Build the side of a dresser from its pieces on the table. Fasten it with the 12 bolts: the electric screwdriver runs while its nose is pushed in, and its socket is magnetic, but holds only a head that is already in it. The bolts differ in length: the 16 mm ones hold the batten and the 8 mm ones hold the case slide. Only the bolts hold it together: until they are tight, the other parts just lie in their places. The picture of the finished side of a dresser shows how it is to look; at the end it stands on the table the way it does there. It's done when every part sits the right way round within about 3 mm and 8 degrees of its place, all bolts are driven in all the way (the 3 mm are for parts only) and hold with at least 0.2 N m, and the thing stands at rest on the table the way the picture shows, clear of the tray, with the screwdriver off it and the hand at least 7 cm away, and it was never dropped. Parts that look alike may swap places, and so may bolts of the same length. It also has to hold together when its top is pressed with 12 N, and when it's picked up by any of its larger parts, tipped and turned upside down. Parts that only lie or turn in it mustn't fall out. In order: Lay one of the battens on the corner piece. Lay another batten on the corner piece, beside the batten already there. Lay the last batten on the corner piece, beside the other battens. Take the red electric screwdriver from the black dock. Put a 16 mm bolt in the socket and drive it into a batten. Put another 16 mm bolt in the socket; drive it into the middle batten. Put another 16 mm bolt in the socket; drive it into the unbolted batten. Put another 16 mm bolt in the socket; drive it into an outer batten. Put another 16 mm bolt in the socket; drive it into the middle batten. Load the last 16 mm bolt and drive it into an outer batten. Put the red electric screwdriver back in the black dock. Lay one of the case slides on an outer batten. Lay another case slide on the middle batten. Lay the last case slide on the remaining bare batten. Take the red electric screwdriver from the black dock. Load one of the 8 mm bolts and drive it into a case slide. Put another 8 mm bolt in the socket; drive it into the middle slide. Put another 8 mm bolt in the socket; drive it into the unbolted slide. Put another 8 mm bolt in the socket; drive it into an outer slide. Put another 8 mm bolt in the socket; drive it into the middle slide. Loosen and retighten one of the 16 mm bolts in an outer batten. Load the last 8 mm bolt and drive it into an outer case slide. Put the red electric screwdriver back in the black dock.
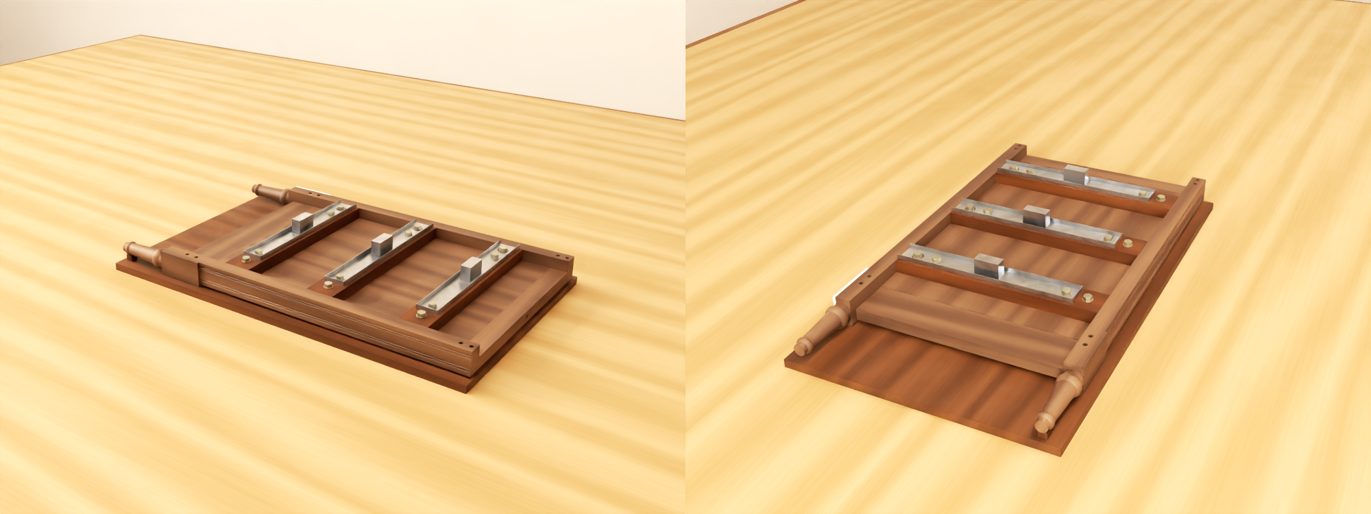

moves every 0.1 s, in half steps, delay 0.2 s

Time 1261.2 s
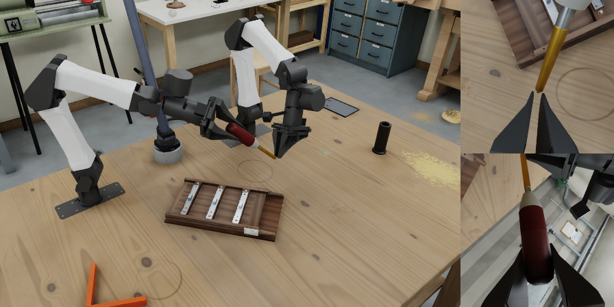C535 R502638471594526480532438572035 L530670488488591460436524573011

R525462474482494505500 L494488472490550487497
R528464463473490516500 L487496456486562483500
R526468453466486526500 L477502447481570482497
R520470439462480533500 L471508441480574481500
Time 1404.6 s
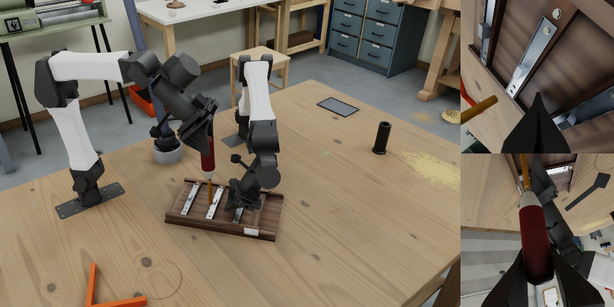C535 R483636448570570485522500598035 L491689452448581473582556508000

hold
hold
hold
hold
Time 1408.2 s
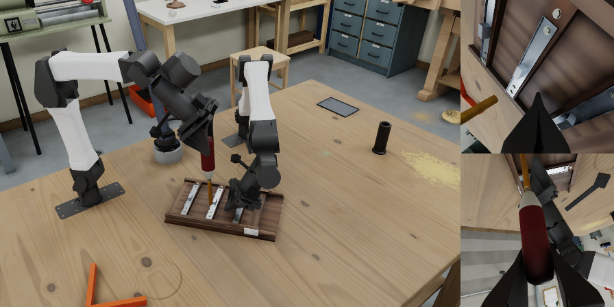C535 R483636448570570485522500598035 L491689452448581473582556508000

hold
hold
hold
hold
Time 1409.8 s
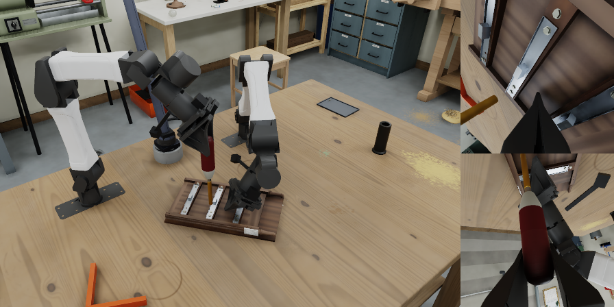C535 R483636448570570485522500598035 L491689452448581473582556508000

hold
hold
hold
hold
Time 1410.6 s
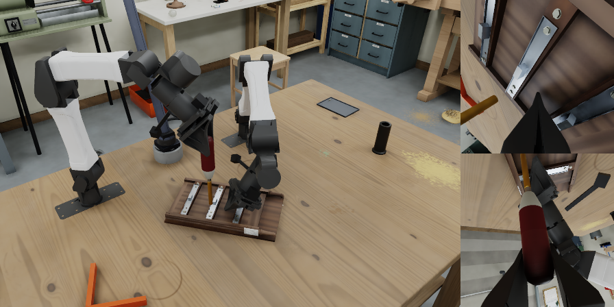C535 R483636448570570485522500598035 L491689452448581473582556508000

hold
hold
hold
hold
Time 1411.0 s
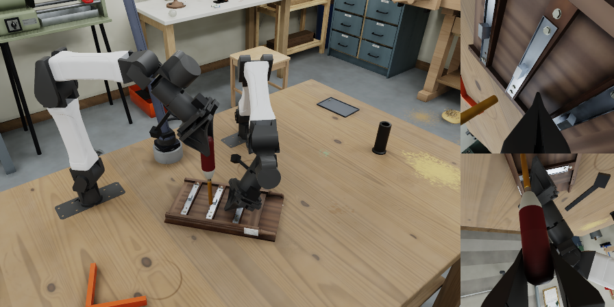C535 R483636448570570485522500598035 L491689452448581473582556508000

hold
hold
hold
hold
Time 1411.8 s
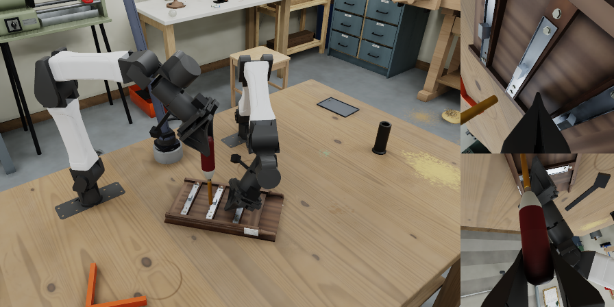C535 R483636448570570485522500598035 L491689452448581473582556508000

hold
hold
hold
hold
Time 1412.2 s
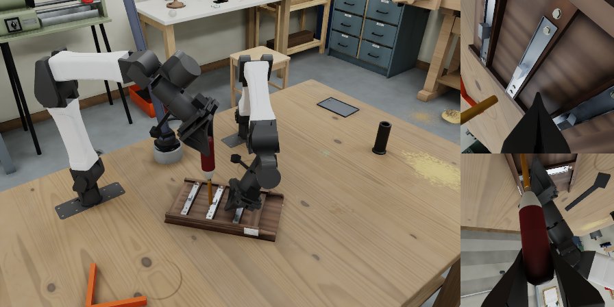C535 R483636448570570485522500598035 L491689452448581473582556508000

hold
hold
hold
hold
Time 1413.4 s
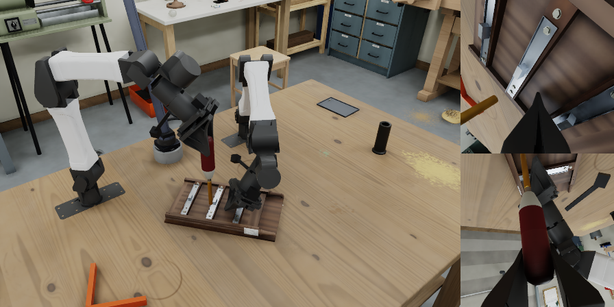C535 R483636448570570485522500598035 L491689452448581473582556508000

hold
hold
hold
hold
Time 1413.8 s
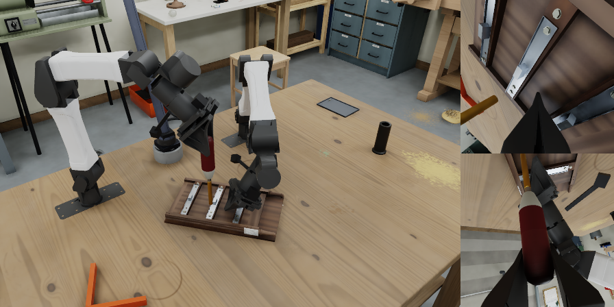C535 R483636448570570485522500598035 L491689452448581473582556508000

hold
hold
hold
hold
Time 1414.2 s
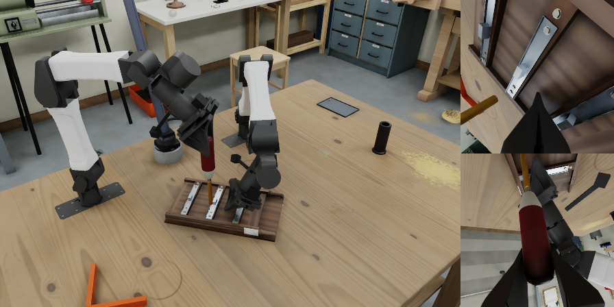C535 R483636448570570485522500598035 L491689452448581473582556508000

hold
hold
hold
hold
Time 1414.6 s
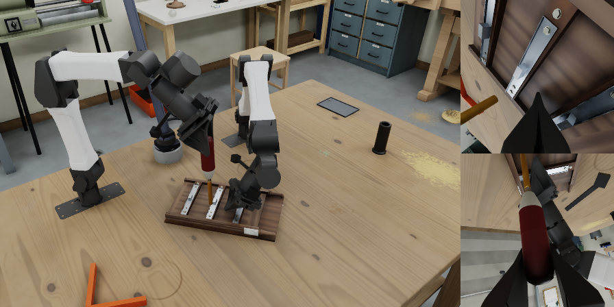C535 R483636448570570485522500598035 L491689452448581473582556508000

hold
hold
hold
hold
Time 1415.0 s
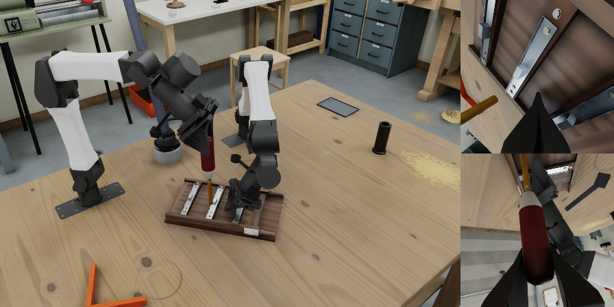C535 R483636448570570485522500598035 L491689452448581473582556508000

hold
hold
hold
hold
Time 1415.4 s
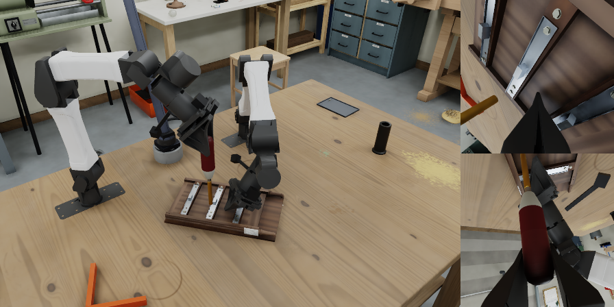C535 R483636448570570485522500598035 L491689452448581473582556508000

hold
hold
hold
hold
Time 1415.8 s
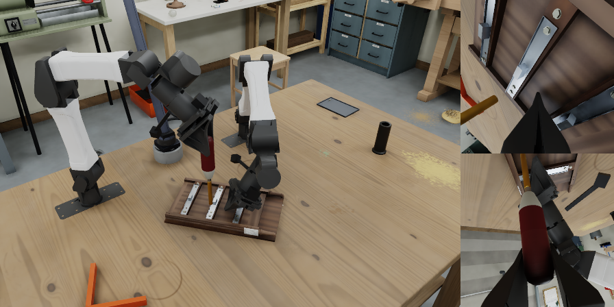C535 R483636448570570485522500598035 L491689452448581473582556508000

hold
hold
hold
hold
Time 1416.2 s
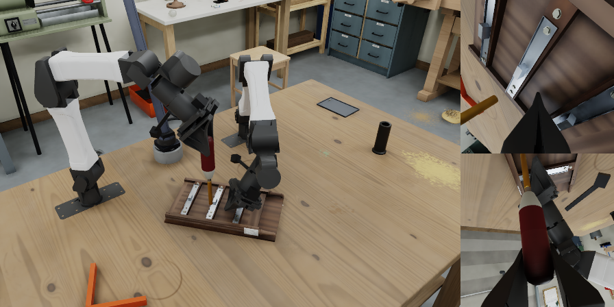C535 R483636448570570485522500598035 L491689452448581473582556508000

hold
hold
hold
hold
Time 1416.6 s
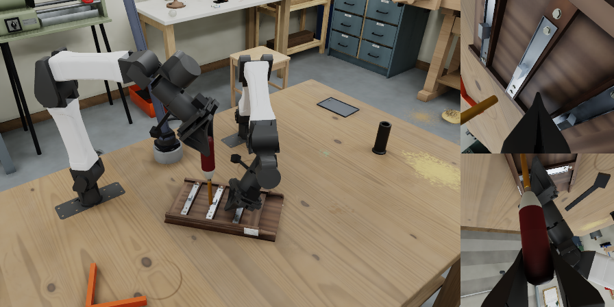C535 R483636448570570485522500598035 L491689452448581473582556508000

hold
hold
hold
hold
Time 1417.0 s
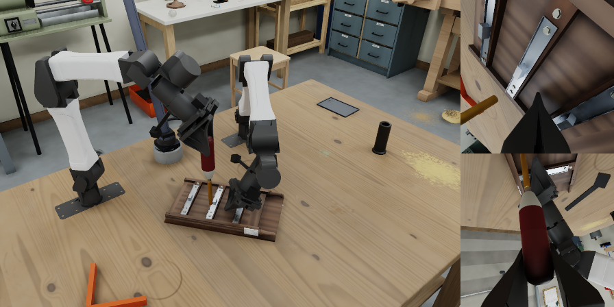C535 R483636448570570485522500598035 L491689452448581473582556508000

hold
hold
hold
R510480490497504492500
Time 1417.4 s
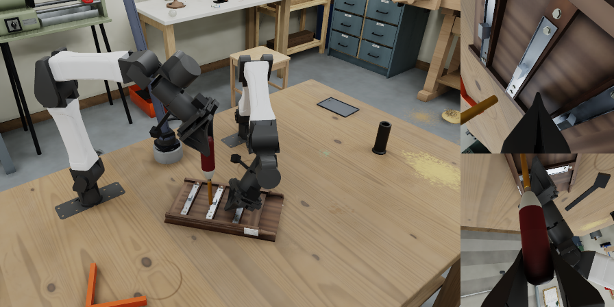C535 R483636448570570485522500598035 L491689452448581473582556508000

R504472482497506492500
R495468468497510492500
R484466448497518492500
R466470428496526493500 L507506501501500496500
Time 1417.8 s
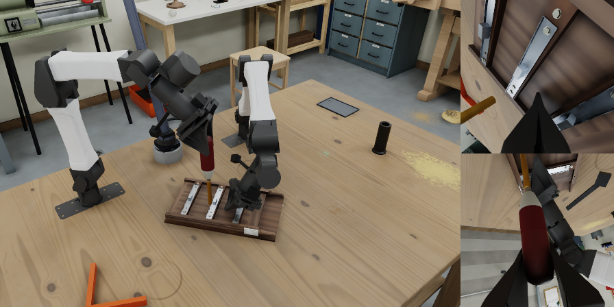C535 R482635447569570484523500597035 L491689452448581473582556508000

R452474412496532493500 L504500501
R441478409496534493500 L501488501
R435482412496534493500 L497476497500502494507
R428486413496536493500 L482468493501506484500
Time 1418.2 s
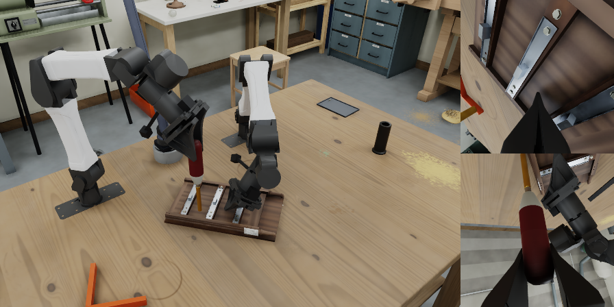C535 R475632436566570473537500593035 L491689452448581474582556509000

R424488418496536493500 L464468488504512473510
R420488425496536493500 L449478487505518457500
R418486432496536493500 L436486488505524443511
R416488438494536494500 L421486496500530431500
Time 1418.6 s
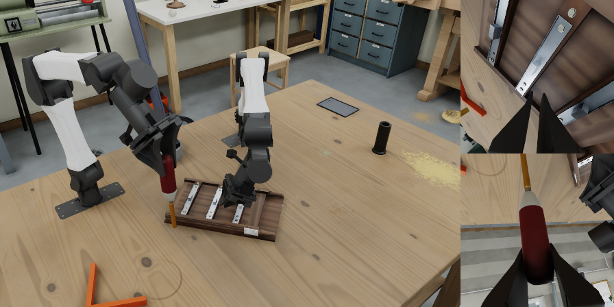C535 R459632420558570458558501582035 L488684451455586476588548506014

R414490442494536494500 L414482503496532427507
R421492452494532494500 L420488511492530434500
R434490461494526494500 L432496518491526446500
R453488471494518494500 L454506516492518465500
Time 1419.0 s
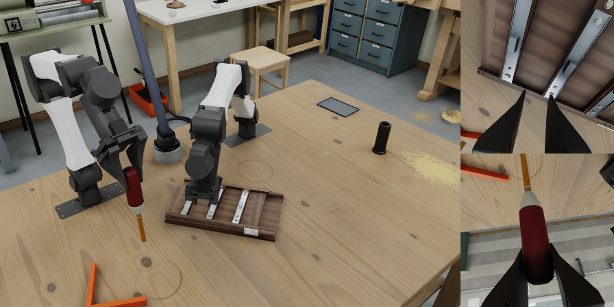C535 R442632409547570446575500566035 L473681449490598482599508489032

R471486478493512496500 L470514513494510480500
R488486483 L485518507496504490500
R501486487491502494500 L493518504
L496510501
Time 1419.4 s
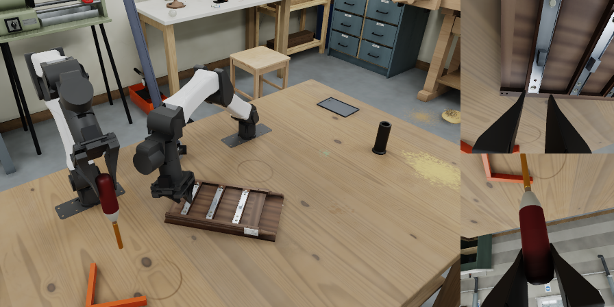C535 R430632405538570440584500554035 L463682452513596477595481476032

hold
hold
R508484489
hold
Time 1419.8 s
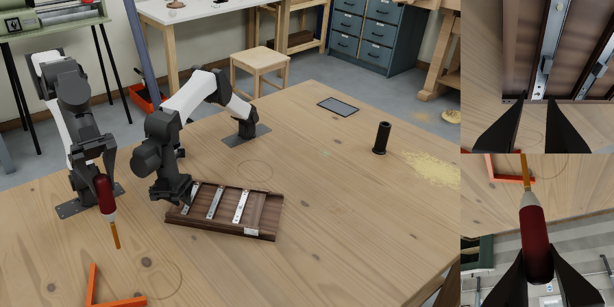C535 R429633405538570440584500554035 L462685453515596476595479476032

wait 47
L501500499
L503504500
L503508503
L501510504
L501510504
L503510503
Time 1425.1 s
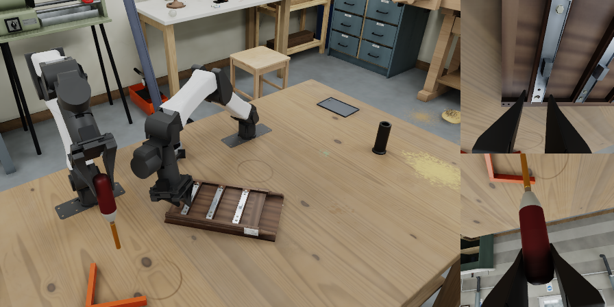C535 R429633405538570440584500554035 L462686453515596476595479476032

L501508501
hold
hold
hold
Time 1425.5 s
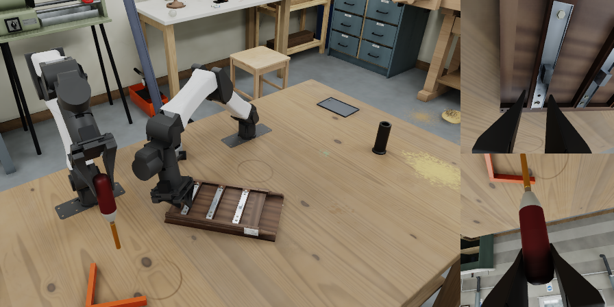C535 R429633405538570440584500554035 L463688454515596476595479476032

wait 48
L500500500500500500494
hold
hold
L500498500500500500497
L500498500500500500496
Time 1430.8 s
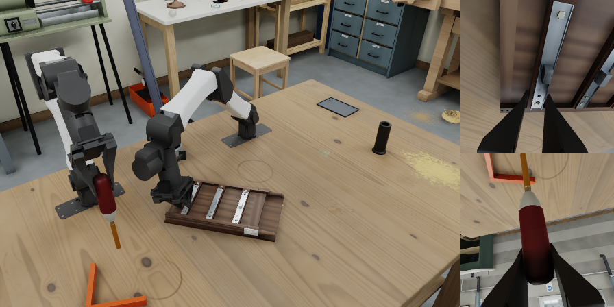C535 R429633405538570440584500554035 L463688454515596476595479476026

hold
hold
hold
hold
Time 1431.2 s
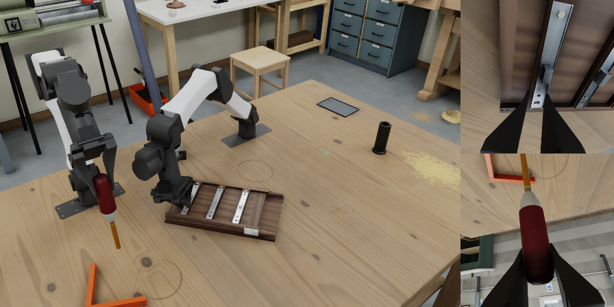C535 R429633405538570440584500554035 L463688454515596476595479476022

L500500500500500500503
hold
L500500500500500500496
hold
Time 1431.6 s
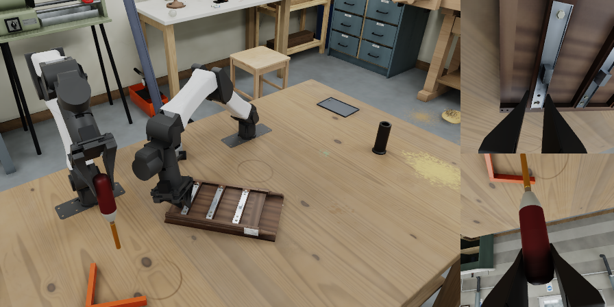C535 R429633405538570440584500554035 L463688454515596476595479476025

hold
hold
hold
hold
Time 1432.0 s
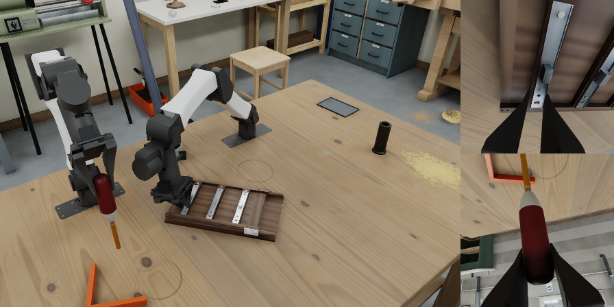C535 R429633405538570440584500554035 L463688454515596476595479476021

hold
hold
hold
hold
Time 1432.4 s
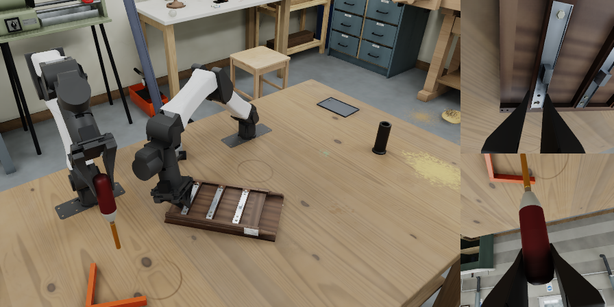C535 R429633405538570440584500554035 L463688454515596476595479476021

hold
hold
hold
hold
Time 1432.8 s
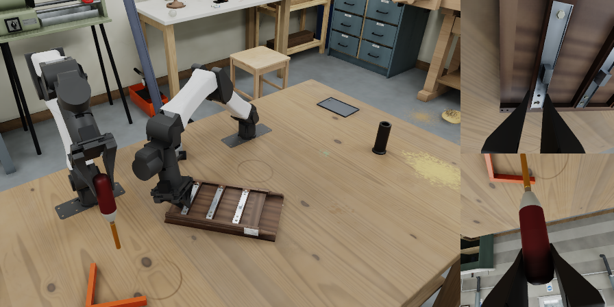C535 R429633405538570440584500554035 L463688454515596476595479476021

hold
hold
hold
hold
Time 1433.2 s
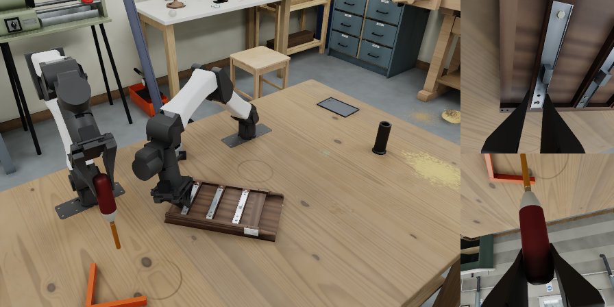C535 R429633405538570440584500554035 L463688454515596476595479476021

hold
hold
hold
hold
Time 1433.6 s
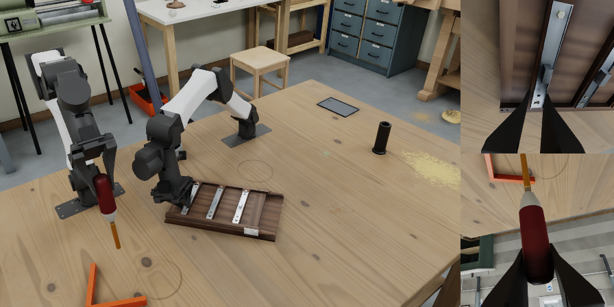C535 R429633405538570440584500554035 L463688454515596476595479476021

hold
hold
hold
hold
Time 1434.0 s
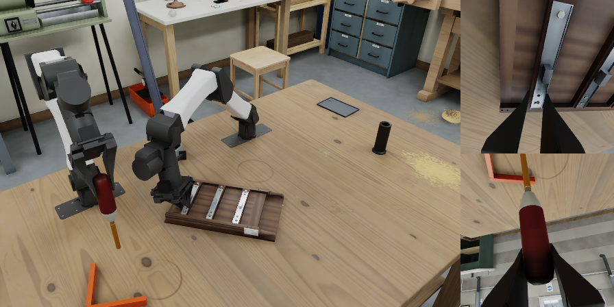C535 R429633405538570440584500554035 L463688454515596476595479476021

hold
hold
hold
hold
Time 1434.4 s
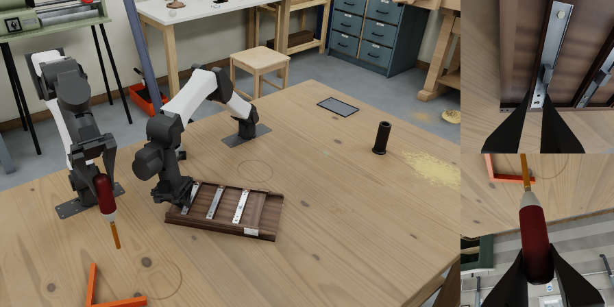C535 R429633405538570440584500554035 L463688454515596476595479476021

hold
hold
hold
hold
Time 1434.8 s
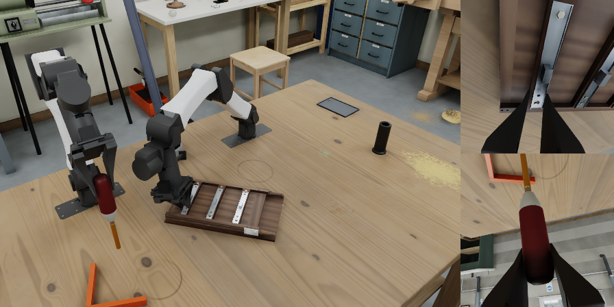C535 R429633405538570440584500554035 L463688454515596476595479476021

hold
hold
hold
hold
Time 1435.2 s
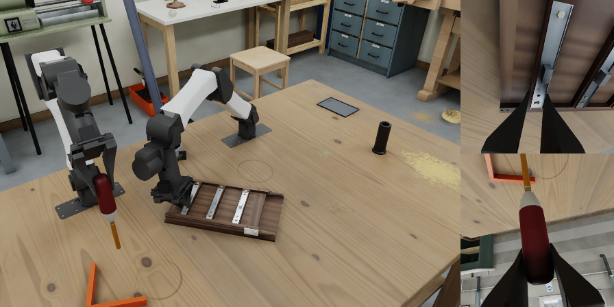C535 R429633405538570440584500554035 L463688454515596476595479476021

hold
hold
hold
hold
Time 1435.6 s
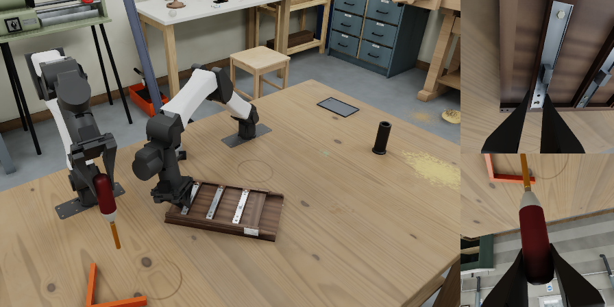C535 R429633405538570440584500554035 L463688454515596476595479476021

hold
hold
hold
hold
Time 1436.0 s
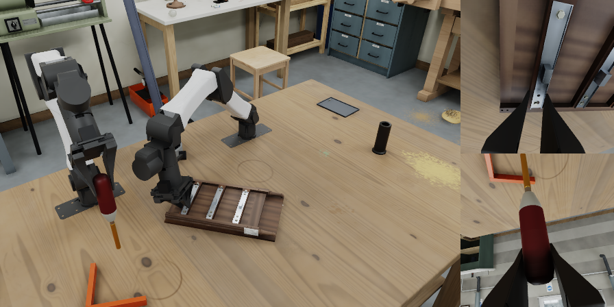C535 R429632405538570440584500554035 L463688454515596476595479476021

hold
hold
hold
hold
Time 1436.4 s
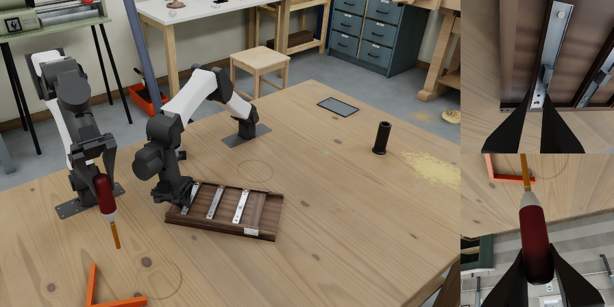C535 R429632405538570440584500554035 L463688454515596476595480476021

hold
hold
hold
hold
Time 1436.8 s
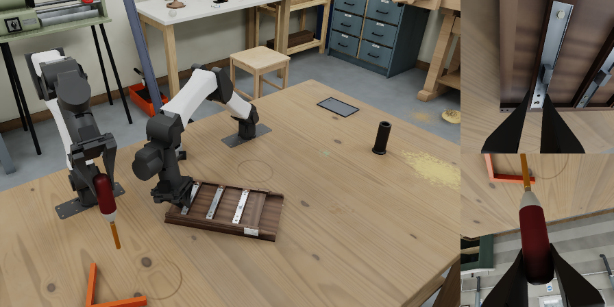C535 R429632405538570440584500554035 L463688454515596476595480476021

hold
hold
hold
hold
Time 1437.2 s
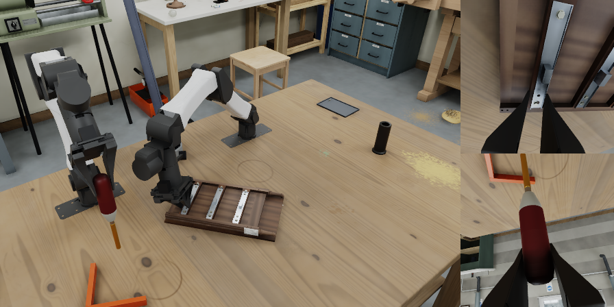C535 R429632405538570440584500554035 L463688454515596476595480476021

hold
hold
hold
hold
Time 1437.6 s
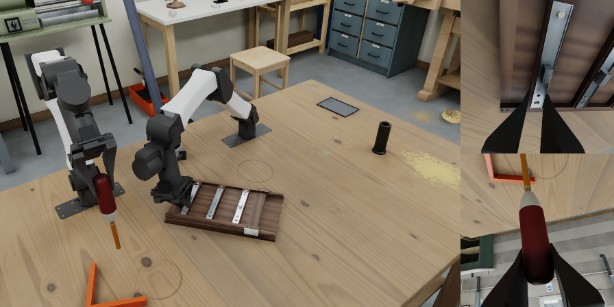C535 R429632405538570440584500554035 L463688454515596476595480476021

hold
hold
hold
hold
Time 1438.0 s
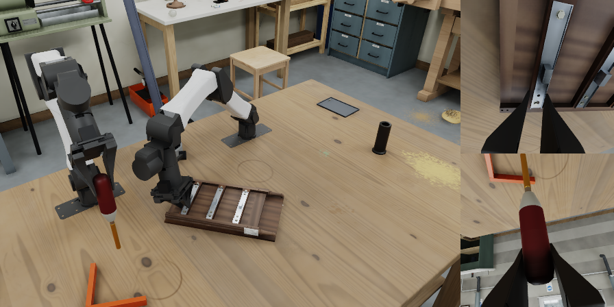C535 R429632405538570440584500554035 L463688454515596476595480476021

hold
hold
hold
hold
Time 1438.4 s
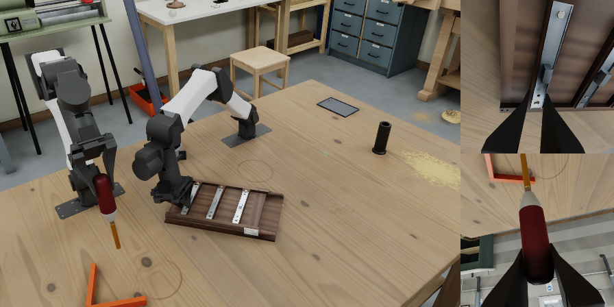C535 R429632405538570440584500554035 L463688454515596476595480476021

hold
hold
hold
hold
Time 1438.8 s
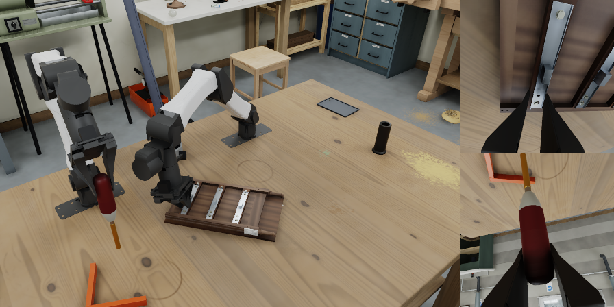C535 R429632405538570440584500554035 L463688454515596476595480476021

hold
hold
hold
hold
